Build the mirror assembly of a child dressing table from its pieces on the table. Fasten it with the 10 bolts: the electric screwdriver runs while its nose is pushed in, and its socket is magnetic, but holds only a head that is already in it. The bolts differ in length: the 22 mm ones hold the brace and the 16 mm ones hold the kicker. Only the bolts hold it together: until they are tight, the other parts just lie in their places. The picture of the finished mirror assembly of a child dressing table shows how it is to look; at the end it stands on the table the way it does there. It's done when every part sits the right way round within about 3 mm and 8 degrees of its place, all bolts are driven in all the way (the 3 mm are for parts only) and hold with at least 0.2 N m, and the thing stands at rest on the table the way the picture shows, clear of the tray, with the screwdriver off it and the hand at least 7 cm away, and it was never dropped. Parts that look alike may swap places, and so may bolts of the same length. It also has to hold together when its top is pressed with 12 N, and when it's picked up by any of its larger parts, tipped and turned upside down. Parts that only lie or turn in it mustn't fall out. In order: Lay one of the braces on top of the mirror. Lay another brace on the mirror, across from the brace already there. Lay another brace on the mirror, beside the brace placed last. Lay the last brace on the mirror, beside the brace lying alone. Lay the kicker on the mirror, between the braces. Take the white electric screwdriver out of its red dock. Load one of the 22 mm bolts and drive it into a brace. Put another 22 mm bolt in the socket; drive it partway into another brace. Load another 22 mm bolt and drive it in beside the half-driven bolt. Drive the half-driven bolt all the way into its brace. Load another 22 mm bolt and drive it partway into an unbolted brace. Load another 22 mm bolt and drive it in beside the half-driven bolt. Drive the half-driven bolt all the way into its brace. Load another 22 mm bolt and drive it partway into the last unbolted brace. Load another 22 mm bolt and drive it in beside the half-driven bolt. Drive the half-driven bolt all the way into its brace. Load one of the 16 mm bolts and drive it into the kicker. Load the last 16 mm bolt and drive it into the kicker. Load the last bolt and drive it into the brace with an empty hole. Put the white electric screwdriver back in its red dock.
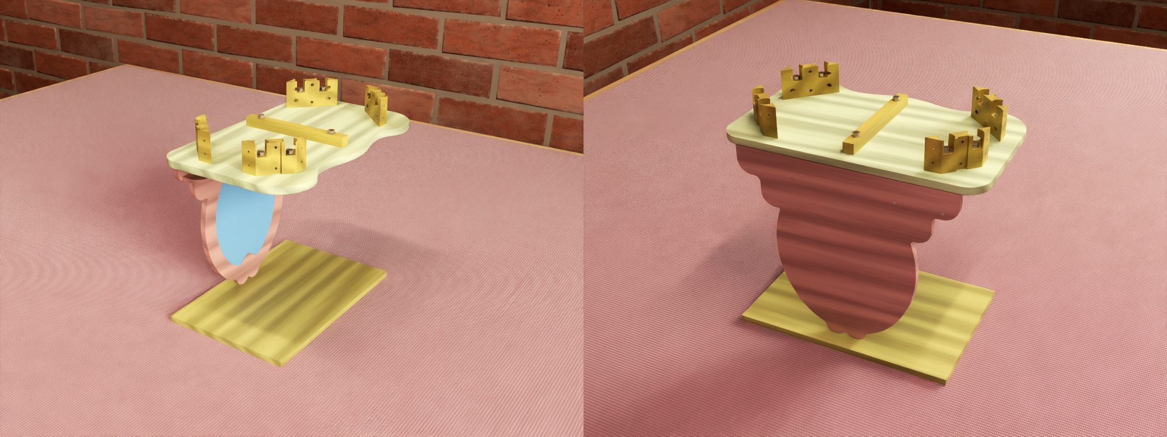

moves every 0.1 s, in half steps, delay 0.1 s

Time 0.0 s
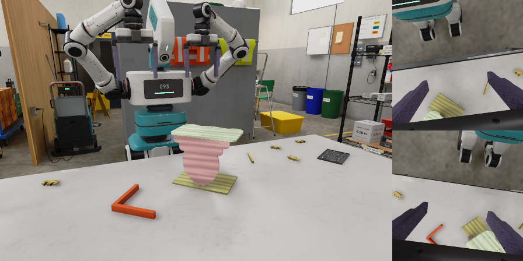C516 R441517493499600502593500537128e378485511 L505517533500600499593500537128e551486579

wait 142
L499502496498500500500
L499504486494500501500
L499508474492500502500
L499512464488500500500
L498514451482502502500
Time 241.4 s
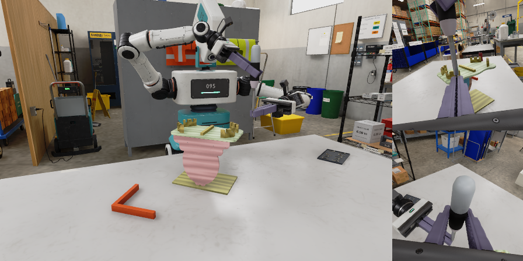C516 R553512473575554462453502412032e431487513 L550548476420510440440502580002e638551581

hold
hold
R500498500
R500492500
hold
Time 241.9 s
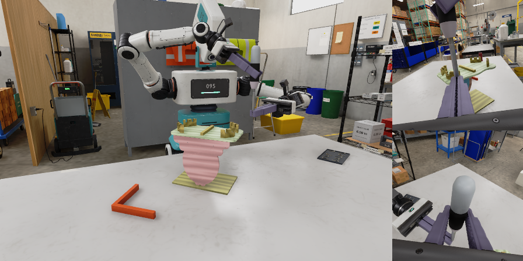C516 R553512473575554462454503411032e431487513 L550548476420509440440502580001e638551581

hold
hold
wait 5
R500496500
R500494500
R500486500
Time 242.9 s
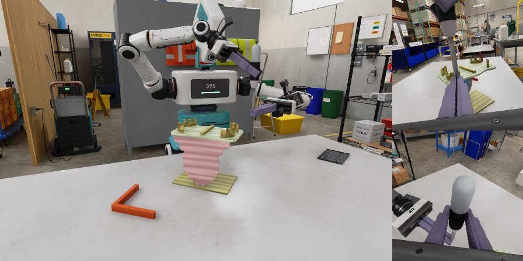C516 R553512473575555462453503412032e431487513 L549547476420509440440502580001e638551581

R498474500e504490511
R498462502
R500460502
R500468498 L500502500
R500478500
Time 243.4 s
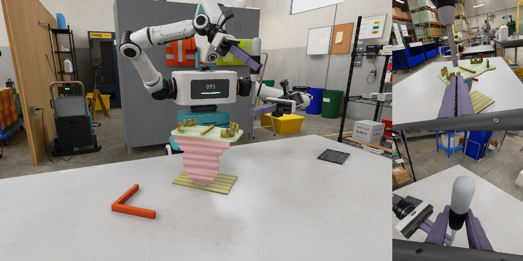C516 R553505473574555462454502411032e432485515 L550547476420509440440502580001e638552581

R500488502
hold
R500496500
hold
hold
hold
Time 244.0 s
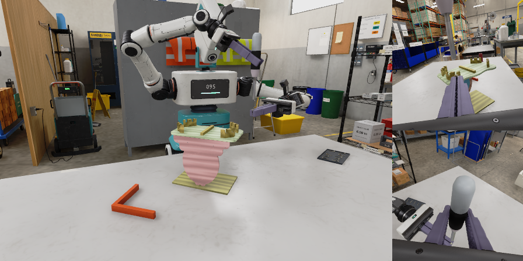C516 R553502473575555462454503411032e433484515 L550548476420509440440502580002e638552581

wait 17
R498504500
R498518500
R498530498
R498534500
R498528500
R498518502
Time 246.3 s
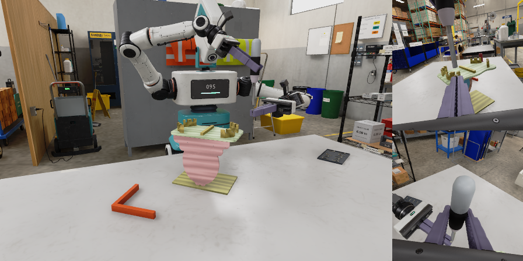C516 R553508472575555462453502412032e431486514 L550548475420509440440502580002e638552581

R500512500 L500498502
R500508500
R500506500
hold
hold
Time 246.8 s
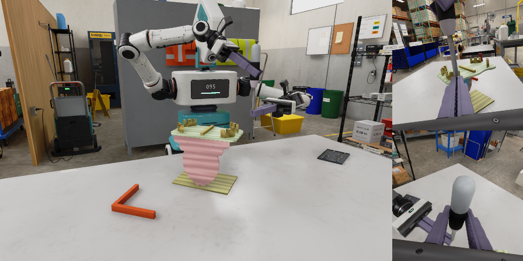C516 R553512472575555462453503412032e431487514 L550548476420509440440502580002e638552581

R502502502
R501502504
R499502504
R496502503
R498502498 L500496498
hold
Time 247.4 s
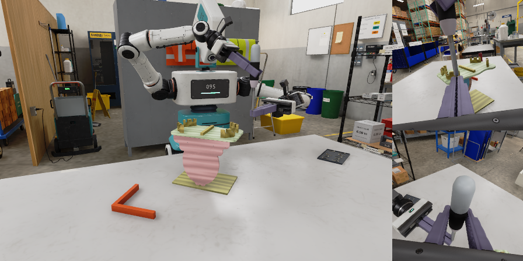C516 R553512473575554462453502412032e430487514 L550548476420509440440502580002e638552581

hold
R500504502
R500508502
R500512502
R500514500
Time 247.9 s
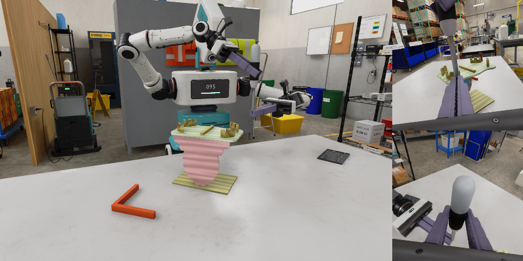C516 R553512473575554462453502412032e430487514 L550548476420509440440502580002e638552581

R500514500
hold
hold
hold
hold
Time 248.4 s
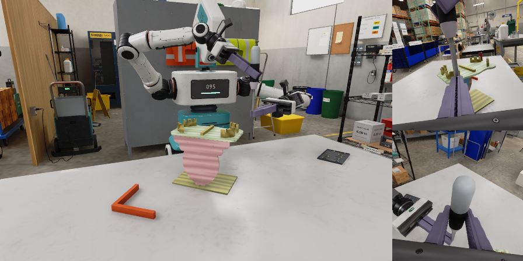C516 R553513473575554462453502412032e430487514 L549548476420509440440502580002e638552581

hold
R500504500
R500496500
R500494500
R500496500
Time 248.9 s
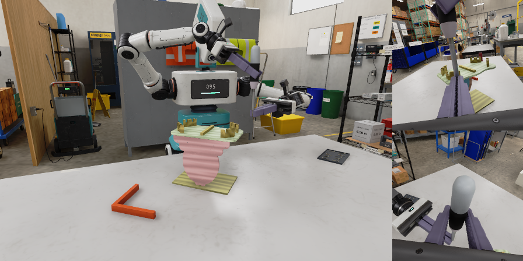C516 R553512472575554462454502411032e430487514 L550548476420509440440502580002e638552581

hold
hold
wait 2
R498500502
hold
hold
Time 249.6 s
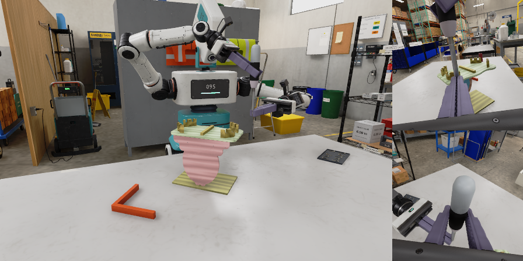C516 R553512472575554462453502412032e431487514 L550547476420509440440502580001e638552581

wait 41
L500500500500500500514
L500500500500500500510
hold
hold
hold
hold
hold
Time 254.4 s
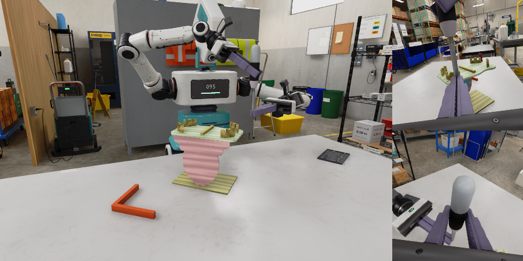C516 R553512472575554462453502412032e431487514 L550548476420509440440502580001e638552581

hold
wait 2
L500500502
R500498498 L505500505
R497496496 L507502507500500500496
R493492495 L509502506
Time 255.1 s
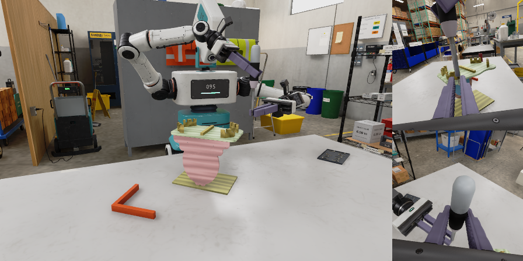C516 R552512473575555462453503412032e431487514 L550548476420509440440502580011e638552581

R488488492 L512500508
R480480484 L510500510504500497500
R470474471 L506502509507498493500
R455476458 L490502502515496481500
R443482448 L476504493525496471500e497416466
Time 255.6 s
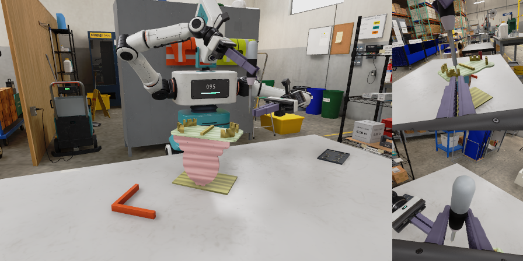C516 R548508468575555462454502411032e428489513 L552548478421512440440501580004e639549584

R438492447e467522498 L462502483531492463500e482410440
R444504452 L453504479535490460500
R459520467500502500500 L445500470535486462500
R476522482 L433490462530484467500
R491526494 L425486460516482480500
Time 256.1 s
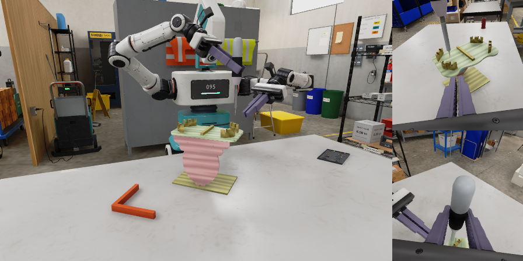C516 R534508456575555462453503412032e420495512 L541548473436553444434499575004e632525567

R498520498 L422482456503482493500
R500510502 L424484458491484506500
R500502502 L431488463482486514500
L452508475484490513500
L471530487490496510500
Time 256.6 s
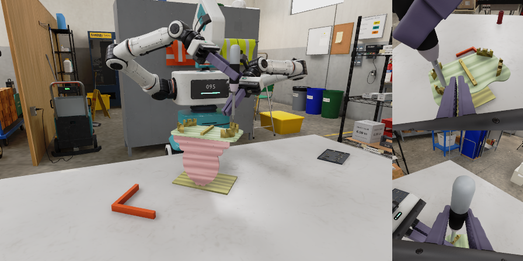C516 R532513455575555462453503412032e418497512 L521544461448556436423502564004e615511551

L487544496
L496544501496500503500e505522495
L498536502
L500524502
L500518502
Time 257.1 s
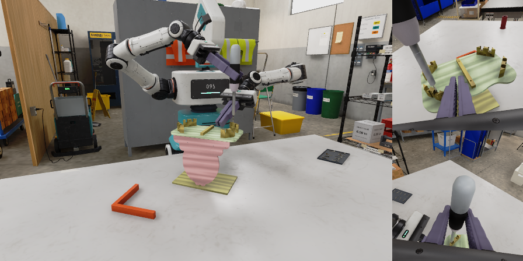C516 R533513455575555462453503412032e418497512 L517554460447550432422502562004e614516548

L498510502
L498510502
L500512502
R500500500
hold
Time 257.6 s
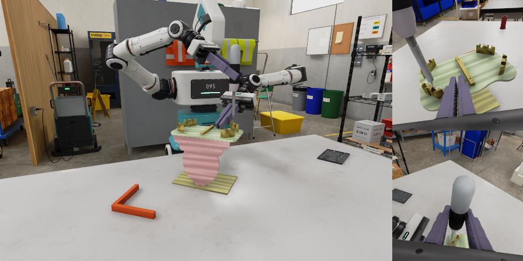C516 R533513455575555462453503412032e418497511 L517556460446549431422502562004e615518548

hold
hold
hold
hold
hold
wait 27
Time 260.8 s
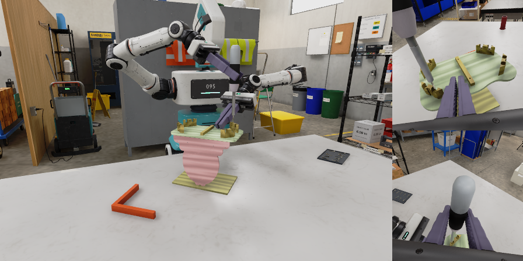C516 R533513455575555462453503412032e418497512 L517556460446549431422502562004e615518548

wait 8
R500504498
R499512496
R499516496
R500512498
R500508500
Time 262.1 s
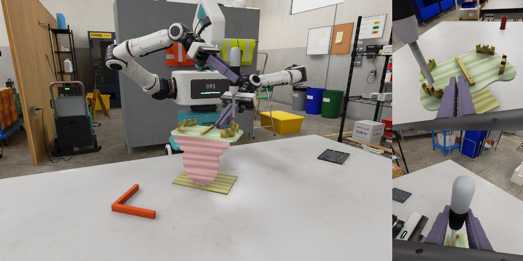C516 R533515454575555462453503412032e418498511 L517556460446549431422502562004e615518548

R500506500
R500504498
R500504498
hold
hold
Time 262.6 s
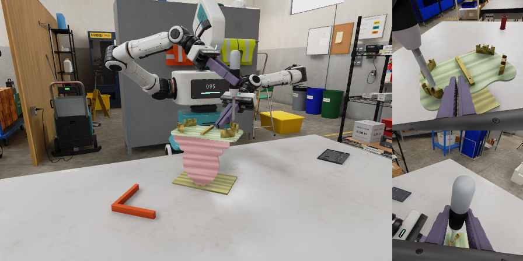C516 R533517454575555462453503412032e417499511 L517556460446549431422502562004e615518548

hold
hold
hold
hold
hold
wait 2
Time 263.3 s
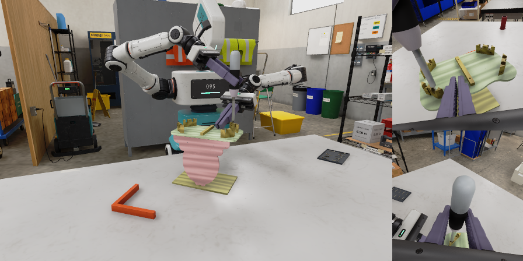C516 R533517454575555462453503412032e417499511 L517556460446549431422502562004e615518548

R500500500
hold
hold
hold
hold
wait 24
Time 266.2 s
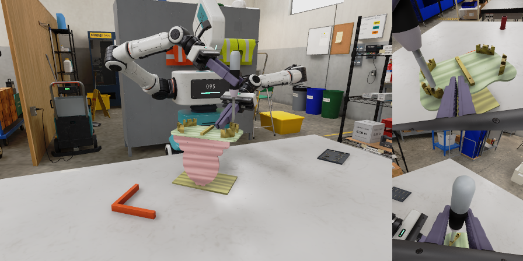C516 R533518454575555462453503412032e417499511 L517556460446549431422502562004e615518548

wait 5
R500504498
R500508498
R498512500
R498510500
R500508500
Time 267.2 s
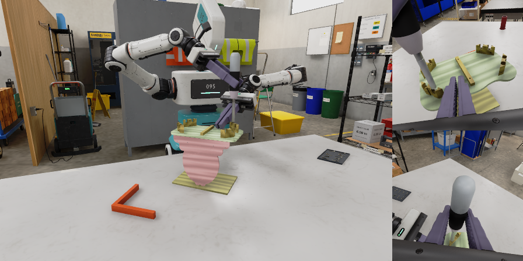C516 R532519454575555462453503412032e417499511 L517556460446549431422502562004e615518548

R500506500
R500504500
R500502498
R502502498
hold
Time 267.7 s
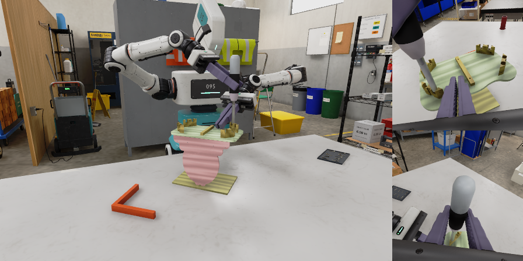C516 R533521454575555462453503412032e416500511 L517556460446549431422502562004e615518548

R500502500
R498502502
hold
R498502500
R498502498
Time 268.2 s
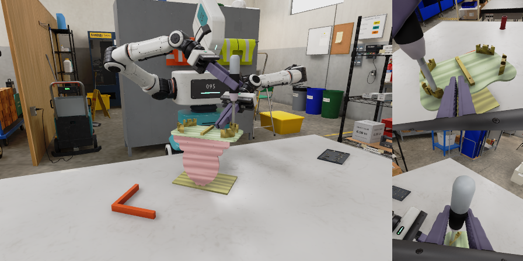C516 R532521455575554461453502412032e416500511 L517556460446549431422502562004e615518548

hold
R500502498
R500502500
hold
hold
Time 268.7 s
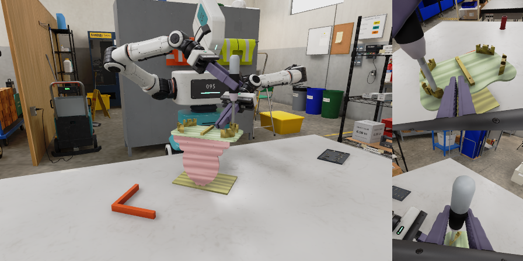C516 R532521455575554462453502412032e416500511 L517556460446549431422502562004e615518548

hold
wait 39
R500500500
R500496500
hold
hold
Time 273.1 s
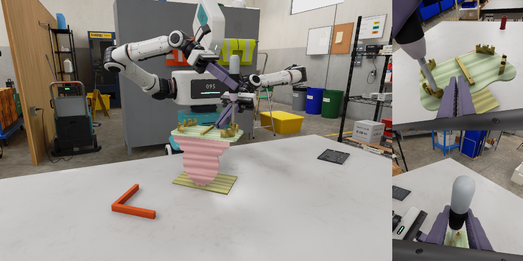C516 R532521455575555462453503412032e416500511 L517556460446549431422502562004e615518548

hold
R500498500
R500500498
R500502498
hold
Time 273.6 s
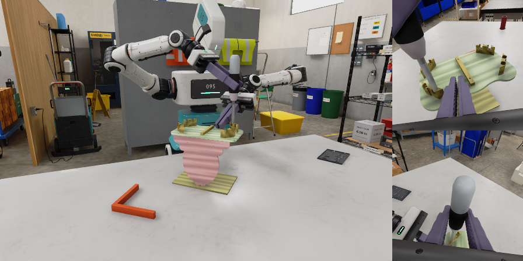C516 R532521455575555462453502412032e416500511 L517556460446549431422502562004e615518548

R502502500
hold
R500502502
hold
R498502500
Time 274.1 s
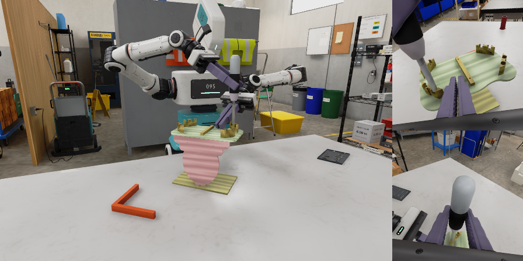C516 R533521455574555462453502412032e416500511 L517556460446549431422502562004e615518548

R498502498
R499502496
hold
R500502500
hold
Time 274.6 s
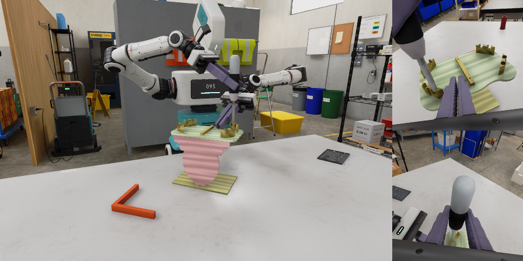C516 R532521454575554462453503412032e416500511 L517556460446549431422502562004e615518548

hold
hold
hold
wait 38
R500500500
R500498500
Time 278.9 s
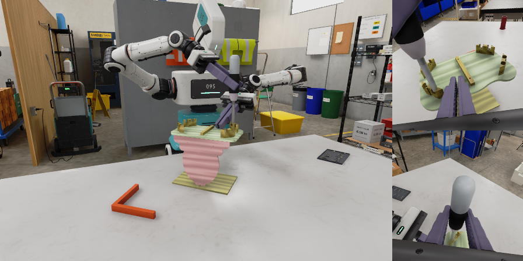C516 R532521455575554462453502412032e416500511 L517556460446549431422502562004e615518548

R500496500
hold
R502498500
R502500500
R500504500
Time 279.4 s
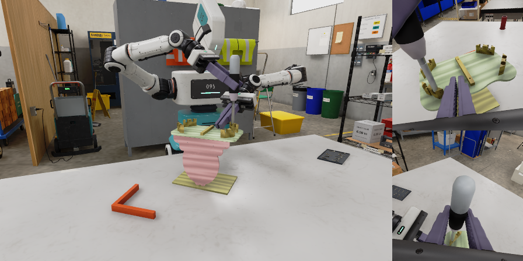C516 R532521455574555462453503412032e416500511 L517556460446549431422502562004e615518548

R500504500
R500506498
R502506498
hold
R502506500
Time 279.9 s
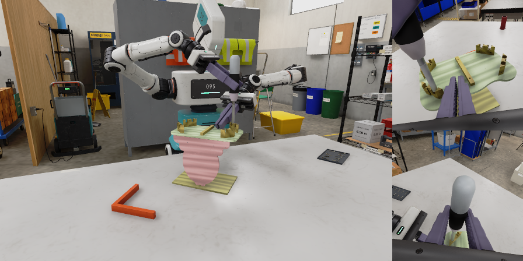C516 R533521455575554462453502412032e416500511 L517556460446549431422502562004e615518548

R500506502
hold
R498506498
hold
R499506496
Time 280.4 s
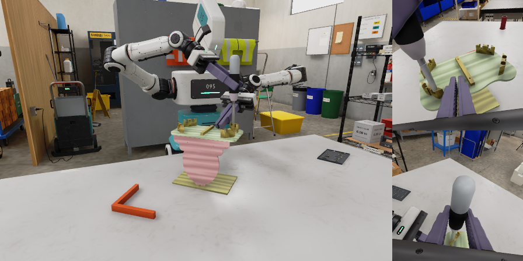C516 R532521455575554461453502412032e416500511 L517556460446549431422502562004e615518548

hold
R502506500
hold
hold
hold
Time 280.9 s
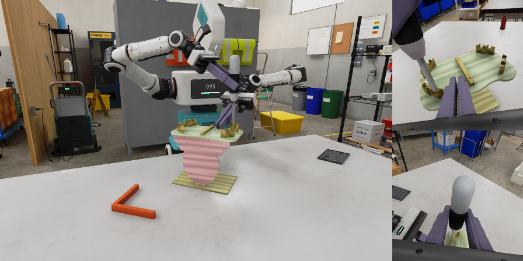C516 R533521455575554462453502412032e416500511 L517556460446549431422502562004e615518548

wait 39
R500504498
R500502498
R500504500
R500506500
hold
R500508498
R502510498
R502510498
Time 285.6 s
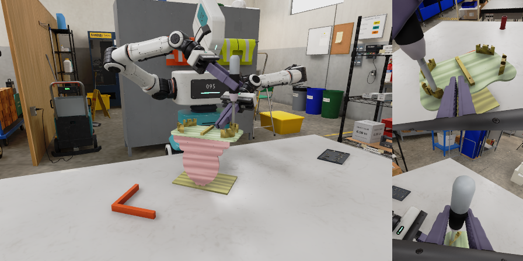C516 R532521455575554462453502412032e416500511 L517556460446549431422502562004e615518548

R502510498
hold
R502508500
R502508502
hold
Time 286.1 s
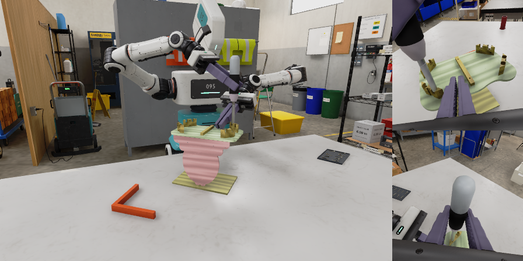C516 R533521455575554461453502412032e416500510 L517556460446549431422502562004e615518548

R500508500
R500508498
R501508496
R502506498
R502506500
